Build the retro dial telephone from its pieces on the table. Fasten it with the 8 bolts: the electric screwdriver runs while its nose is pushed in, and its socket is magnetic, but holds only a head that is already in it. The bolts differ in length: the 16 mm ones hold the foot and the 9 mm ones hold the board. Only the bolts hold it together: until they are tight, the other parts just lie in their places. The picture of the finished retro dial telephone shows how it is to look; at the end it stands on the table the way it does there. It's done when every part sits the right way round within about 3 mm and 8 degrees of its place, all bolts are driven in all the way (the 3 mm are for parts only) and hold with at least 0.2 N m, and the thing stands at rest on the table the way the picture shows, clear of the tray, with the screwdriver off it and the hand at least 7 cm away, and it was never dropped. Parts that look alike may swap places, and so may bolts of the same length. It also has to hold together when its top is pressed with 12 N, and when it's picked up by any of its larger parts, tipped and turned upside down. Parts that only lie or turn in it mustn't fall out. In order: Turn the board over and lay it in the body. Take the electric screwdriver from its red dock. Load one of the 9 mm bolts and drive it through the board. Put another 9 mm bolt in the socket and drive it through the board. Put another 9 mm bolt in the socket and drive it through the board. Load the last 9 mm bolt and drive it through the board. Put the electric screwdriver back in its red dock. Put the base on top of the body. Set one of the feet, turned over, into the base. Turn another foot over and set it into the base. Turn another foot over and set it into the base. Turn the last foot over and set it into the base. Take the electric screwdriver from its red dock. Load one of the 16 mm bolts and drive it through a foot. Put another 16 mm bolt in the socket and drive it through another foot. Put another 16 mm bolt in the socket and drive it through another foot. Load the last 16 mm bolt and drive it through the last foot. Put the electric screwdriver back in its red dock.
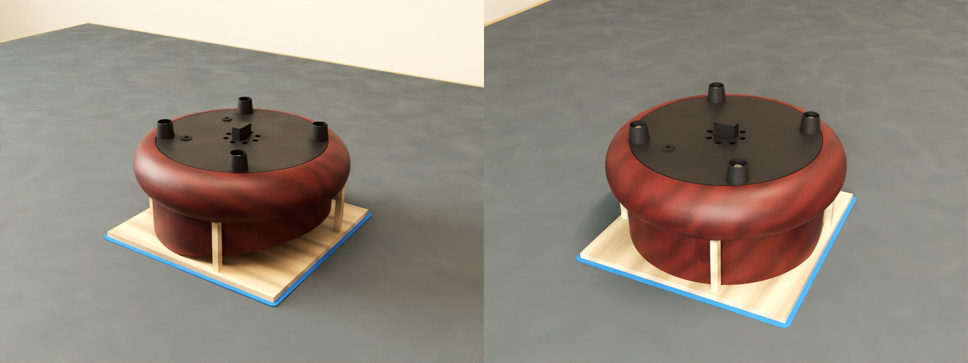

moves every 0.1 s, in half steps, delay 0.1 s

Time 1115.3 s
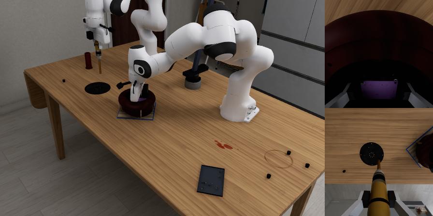C532 R418647635499600500566500425029e486550721 L474700586500600500513500599071e557588527

L500502500
L500504500
hold
L500502500
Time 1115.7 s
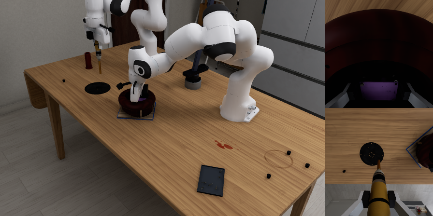C532 R418647635499600500566500425029e486550721 L474700586500600500513500599071e557588527

L500502500
hold
L500502500
L500502500
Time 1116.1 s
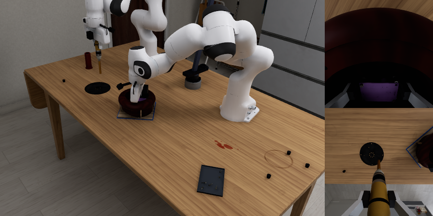C532 R418647635499600500566500425029e486550721 L474701586500600500513500599071e556588527

hold
hold
hold
hold
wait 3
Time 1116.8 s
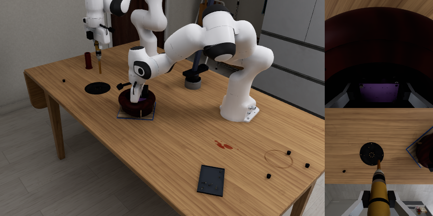C532 R418647635499600500566500425029e486550721 L474701586500600500513500599071e556588527

hold
hold
hold
hold
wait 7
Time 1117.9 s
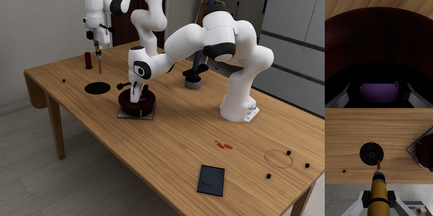C532 R418647635499600500566500425029e486550721 L474701586500600500513500599071e556588527

hold
hold
hold
hold
hold
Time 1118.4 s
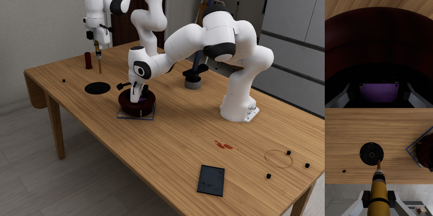C532 R418647635499600500566500425029e486550721 L474701586500600500513500599071e556588527

hold
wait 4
L500500500500500500460
L500500500500500500460
L500500500500500500460
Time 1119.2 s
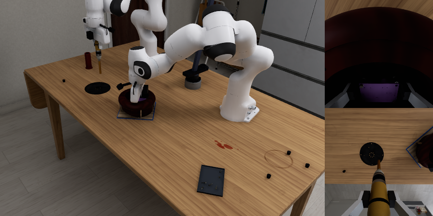C532 R418647635499600500566500425029e486550721 L474701586500600500513500599071e556588527

L500500500500500500490
L500500500500500500490
L500500500500500500490
hold
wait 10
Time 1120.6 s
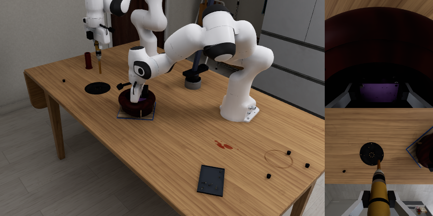C532 R418647635499600500566500425029e486550721 L474701586500600500513500599066e556588527

hold
hold
hold
hold
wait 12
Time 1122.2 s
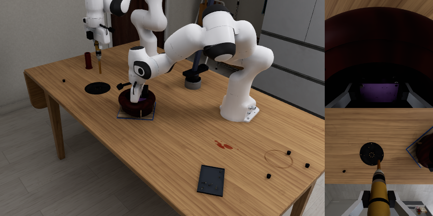C532 R418647635499600500566500425030e486550721 L474701586500600500513500599066e556588527

hold
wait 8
L500500500500502500500
hold
L500500500500502500500
